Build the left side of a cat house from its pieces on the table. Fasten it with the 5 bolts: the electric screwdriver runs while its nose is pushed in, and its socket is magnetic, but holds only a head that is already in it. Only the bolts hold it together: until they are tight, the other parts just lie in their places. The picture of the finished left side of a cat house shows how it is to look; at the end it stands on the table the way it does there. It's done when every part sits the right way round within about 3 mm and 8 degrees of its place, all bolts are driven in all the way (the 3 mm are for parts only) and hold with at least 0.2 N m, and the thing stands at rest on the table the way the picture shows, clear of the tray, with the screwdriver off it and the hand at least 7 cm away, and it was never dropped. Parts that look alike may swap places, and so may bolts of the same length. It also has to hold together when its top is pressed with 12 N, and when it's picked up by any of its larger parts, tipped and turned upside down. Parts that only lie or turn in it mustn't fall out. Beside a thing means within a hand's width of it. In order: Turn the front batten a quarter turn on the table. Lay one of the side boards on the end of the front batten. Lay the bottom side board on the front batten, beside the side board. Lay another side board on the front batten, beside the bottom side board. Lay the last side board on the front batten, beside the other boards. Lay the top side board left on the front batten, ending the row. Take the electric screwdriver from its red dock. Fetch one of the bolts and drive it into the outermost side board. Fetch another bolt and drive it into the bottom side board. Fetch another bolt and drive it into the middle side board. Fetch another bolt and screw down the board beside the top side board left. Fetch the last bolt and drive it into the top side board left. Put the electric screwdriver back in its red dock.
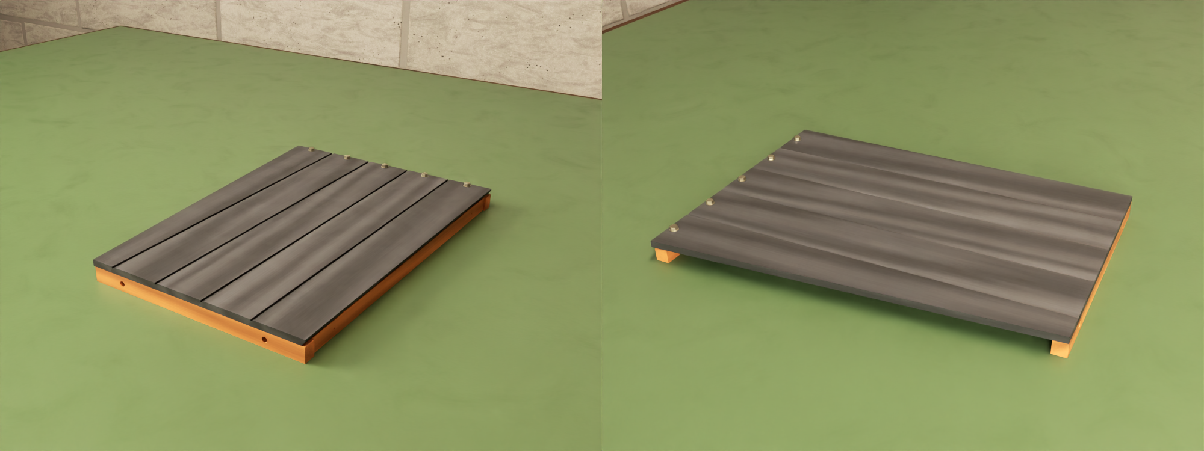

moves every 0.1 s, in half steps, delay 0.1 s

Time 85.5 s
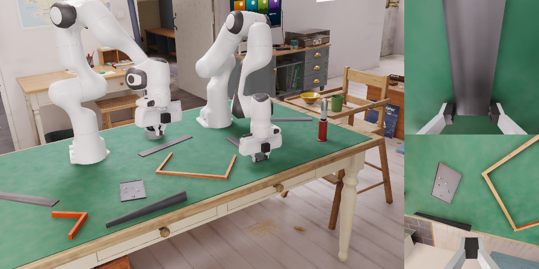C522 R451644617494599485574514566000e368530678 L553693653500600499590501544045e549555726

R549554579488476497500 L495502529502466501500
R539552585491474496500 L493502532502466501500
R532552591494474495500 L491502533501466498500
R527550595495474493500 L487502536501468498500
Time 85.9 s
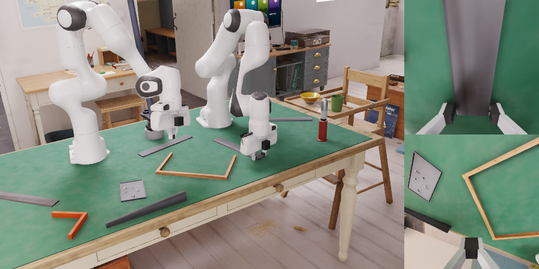C522 R460655634499597477562519576000e375531673 L551693659500600499576501565045e547552727

R524548598496474494500 L487500536500468500500
R522544597498474495500 L484500537502466501500
R523540600500472496500 L482502538503466499500
R522540602501472494500 L480502541501468498500
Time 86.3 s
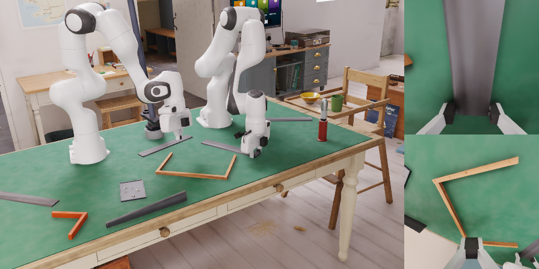C522 R465665655507596474547519586000e381533670 L548693667500600499558501582045e543549728

R522540602503474495500 L479502543500468500500
R518538600504474495500 L475502543502468501500
R514536600506474496500 L473502542502468501500
R510532598508474497500 L470504543503468499500
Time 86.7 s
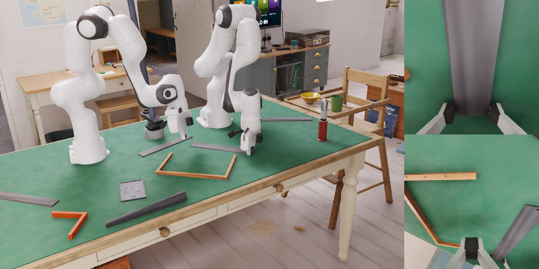C522 R469673676515596478530517594000e390537667 L544693676500600499536501593045e538546729

R508530595507474499500 L471504542503470499500
R507534577507480499500 L473504538502476501500
R502542552504486500500 L481502531502480501500
R500542527503494499500 L487502518503488499500
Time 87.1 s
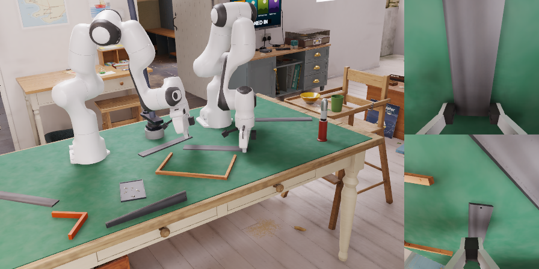C522 R471680694519597485514512598000e400543666 L538693684500600499516501599045e533544730

R499534511 L495500506501496498515
R500520500 L499498502
R500508500 L500496500502500501517
L501496498
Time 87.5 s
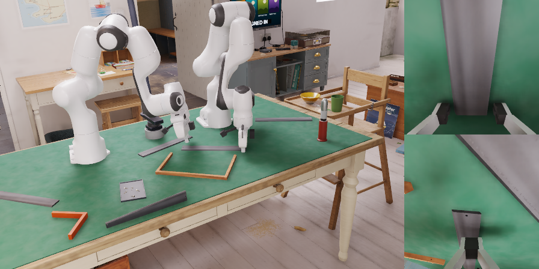C522 R471686696519597486513511599000e406547665 L537693685500600500513500599066e531543730

L501498498500500500500
L496500500
L486498502
L470498503497500501500
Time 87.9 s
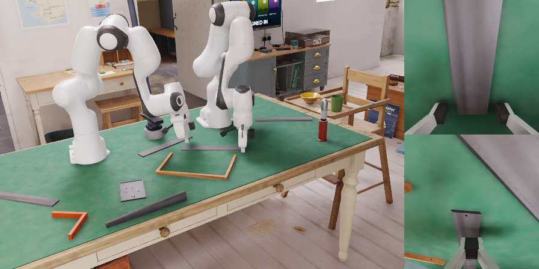C522 R471686696519597487513511599000e406548665 L537693685500600500513500599066e531543730

L454498504496500500500
L443502508
L440502509496502500500
L452502508
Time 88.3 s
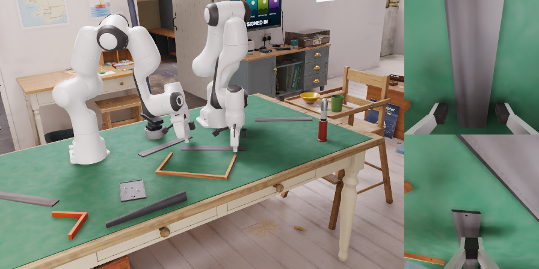C522 R471686696519597487513511599000e406548665 L527693686500600497513503599066e526542729

L466500506
L481498502
L493500501500500500500
hold
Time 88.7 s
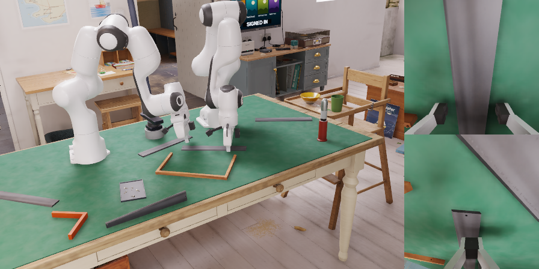C522 R471686696519597486513511599000e406548665 L520693687500600496513504599066e521542728

hold
hold
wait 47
R499506502 L500500500500500500491
R501516507
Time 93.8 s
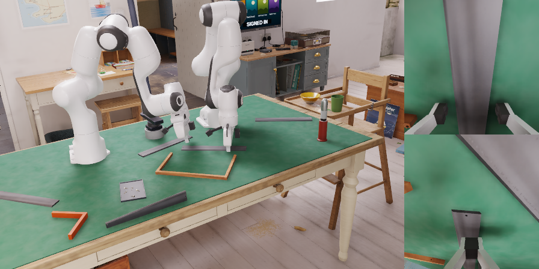C522 R471686696520597486513511599000e406548665 L520693687500600496513504599066e520542728

R500522509
R501518507 L500502500
R501514503
R502510501
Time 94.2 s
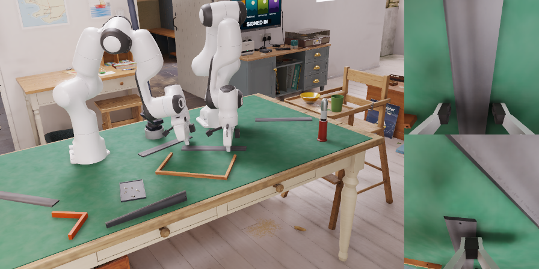C522 R471690698519597487513511599000e409550665 L520693687500600496513504599057e520542728

R500506500
R500502500 L500502500
R500502500
R499504502 L500502500
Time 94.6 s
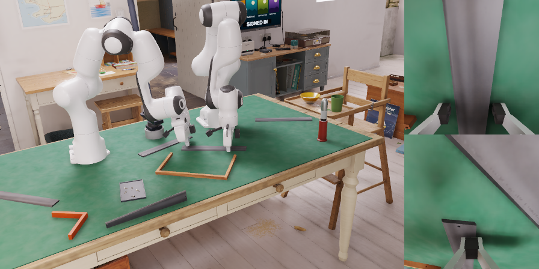C522 R471691698519597486513511599000e410551665 L520693687500600496513504599057e520543727

R499504502
R500504500 L500502500
R502504501
R501504503
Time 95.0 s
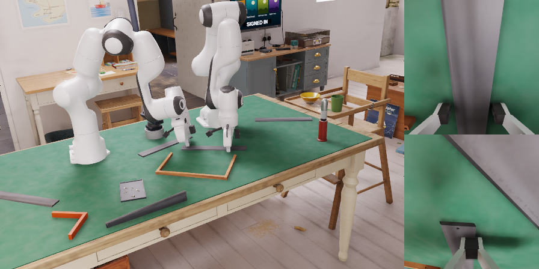C522 R471692698520597487513511599000e411552665 L520693687500600496513504599057e520543727

R500504504
R499506506
R500506504502500501500
hold
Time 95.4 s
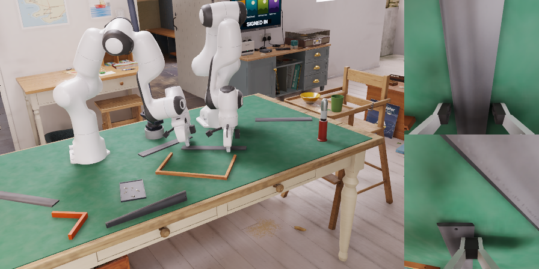C522 R471692699520597486513511599000e411552665 L520693687500600496513504599058e520543727

R499504502
hold
hold
hold
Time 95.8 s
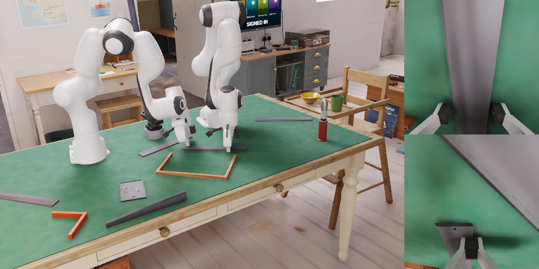C522 R471692699519597487513511599000e411552665 L520693687500600496513504599057e520543727

hold
hold
hold
hold
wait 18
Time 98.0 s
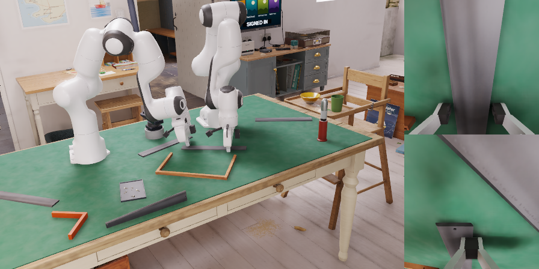C522 R471692699519597487513510599000e411552665 L520693687500600496513504599057e520543727

hold
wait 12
R499504502
hold
hold
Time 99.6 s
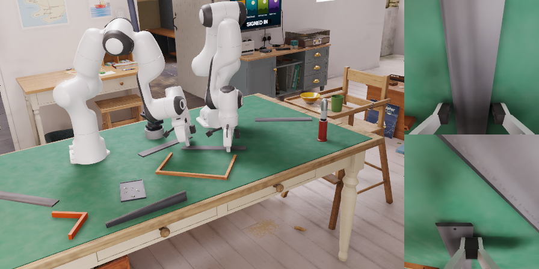C522 R471692699519597487513511599000e411552665 L520693687500600496513504599057e520543727

R499504502
hold
hold
hold
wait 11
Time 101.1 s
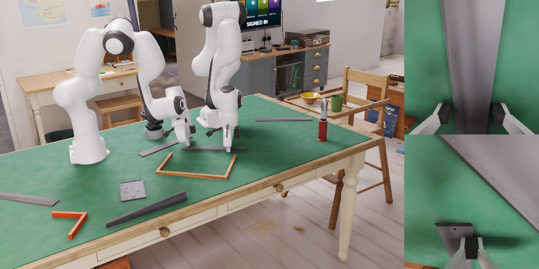C522 R471692699519597487513511599000e411552665 L520693687500600496513504599057e520543727

hold
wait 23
R499504502
R500504504
hold
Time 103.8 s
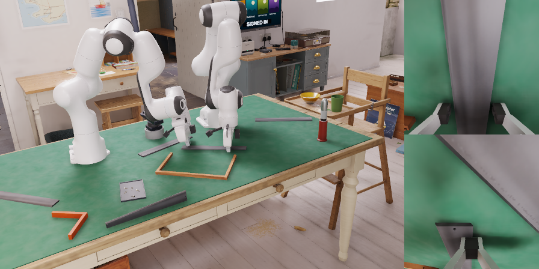C522 R471692699519597487513511599000e411552665 L520693687500600496513504599057e520543727

R499504502
hold
hold
hold
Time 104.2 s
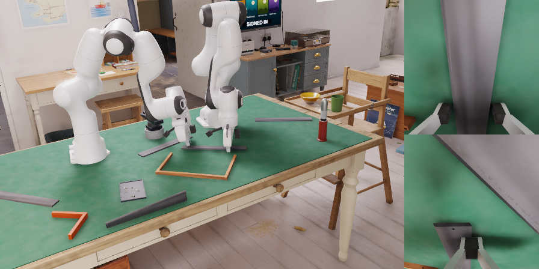C522 R472692700519597487513511599000e411552665 L520693687500600496513504599057e520543727

hold
hold
hold
hold
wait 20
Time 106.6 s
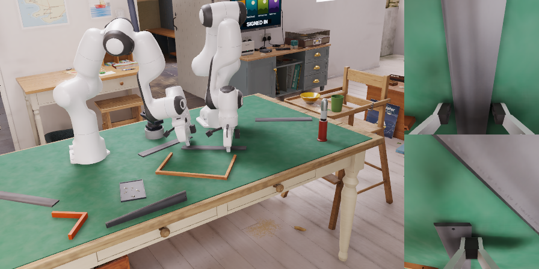C522 R472692700519597487513510599000e411552665 L520693687500600496513504599057e520543727

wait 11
R499506502
hold
hold
hold
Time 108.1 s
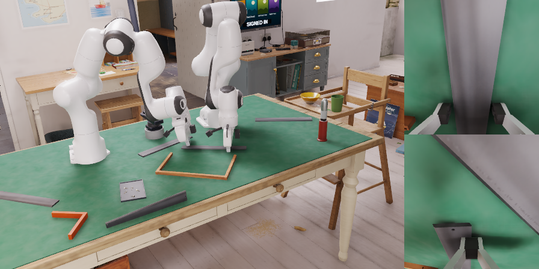C522 R472692700519597487513511599000e412552665 L520693687500600496513504599057e520543727

hold
hold
hold
hold
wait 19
